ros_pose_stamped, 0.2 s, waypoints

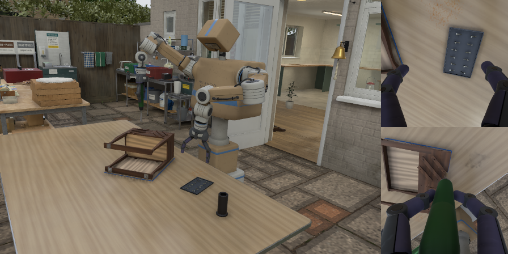R 403 -243 338, 3 3 -100, -70 -71 -4, 23, tips 0 -20 146, 0 19 146. L 358 237 149, 0 -20 -98, -50 85 -18, 115, tips 0 67 146, 0 -65 147. Base. Camera 1124 1257 654, -56 -78 -28, -82 57 4
right_pose: {position: {x: 0.4035, y: -0.2431, z: 0.3377}, orientation: {x: -0.924, y: 0.381, z: -0.008, w: 0.017}}
right_gripper: {position: 0.0228}
right_thumb: {thumb_x: 0.0000, thumb_y: -0.0200, thumb_z: 0.1456}
right_index: {index_x: 0.0000, index_y: 0.0193, index_z: 0.1463}
left_pose: {position: {x: 0.3581, y: 0.2367, z: 0.1493}, orientation: {x: 0.256, y: -0.961, z: 0.098, w: 0.026}}
left_gripper: {position: 0.1155}
left_thumb: {thumb_x: 0.0000, thumb_y: 0.0667, thumb_z: 0.1460}
left_index: {index_x: 0.0000, index_y: -0.0654, index_z: 0.1466}
base: {forward: 0.0000, left: 0.0000, turn_left: 0.000}

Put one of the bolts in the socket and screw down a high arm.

right_pose: {position: {x: 0.4037, y: -0.2432, z: 0.3393}, orientation: {x: -0.924, y: 0.381, z: -0.009, w: 0.018}}
right_gripper: {position: 0.0087}
right_thumb: {thumb_x: 0.0000, thumb_y: 0.0089, thumb_z: 0.1307}
right_index: {index_x: 0.0000, index_y: -0.0204, index_z: 0.1235}
left_pose: {position: {x: 0.3518, y: 0.2541, z: 0.0938}, orientation: {x: 0.257, y: -0.966, z: 0.028, w: 0.005}}
left_gripper: {position: 0.1150}
left_thumb: {thumb_x: 0.0000, thumb_y: 0.0661, thumb_z: 0.1457}
left_index: {index_x: 0.0000, index_y: -0.0656, index_z: 0.1462}
base: {forward: 0.0000, left: -0.0004, turn_left: -0.001}
